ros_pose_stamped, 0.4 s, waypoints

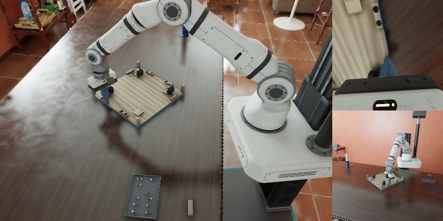R 659 -246 38, 0 0 -100, 81 59 0, 0. Base. Camera 486 645 776, -7 -73 -68, -99 10 0
pose: {position: {x: 0.6587, y: -0.2464, z: 0.0382}, orientation: {x: 0.452, y: 0.892, z: -0.001, w: 0.003}}
gripper: {position: 0.0000}
base: {forward: 0.0000, left: 0.0000, turn_left: 0.000}

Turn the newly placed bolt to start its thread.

pose: {position: {x: 0.6588, y: -0.2465, z: 0.0364}, orientation: {x: 0.781, y: 0.625, z: -0.001, w: 0.002}}
gripper: {position: 0.0015}
